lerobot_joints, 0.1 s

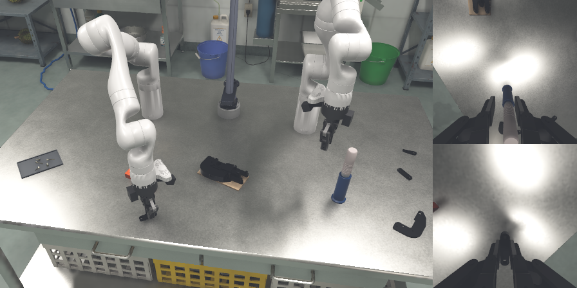R joints 1 57 -28 75 28 55 94, 623 -176 31, 1 1 -100, 78 62 1, 15. L joints 3 13 9 107 -2 60 119, 429 357 232, 0 0 -100, -93 38 0, 33. Camera 1390 157 978, -76 -12 -64, -15 99 0
{"right_j1.pos": 1.1, "right_j2.pos": 57.1, "right_j3.pos": -27.9, "right_j4.pos": 74.7, "right_j5.pos": 28.3, "right_j6.pos": 54.9, "right_j7.pos": 94.0, "right_grip.pos": 18, "left_j1.pos": 3.0, "left_j2.pos": 13.1, "left_j3.pos": 9.1, "left_j4.pos": 106.7, "left_j5.pos": -2.4, "left_j6.pos": 60.3, "left_j7.pos": 119.1, "left_grip.pos": 39}

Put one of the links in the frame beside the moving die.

{"right_j1.pos": 0.9, "right_j2.pos": 55.8, "right_j3.pos": -28.5, "right_j4.pos": 73.9, "right_j5.pos": 27.7, "right_j6.pos": 56.9, "right_j7.pos": 94.5, "right_grip.pos": 0, "left_j1.pos": 3.0, "left_j2.pos": 13.1, "left_j3.pos": 9.1, "left_j4.pos": 106.7, "left_j5.pos": -2.4, "left_j6.pos": 60.3, "left_j7.pos": 119.1, "left_grip.pos": 39}
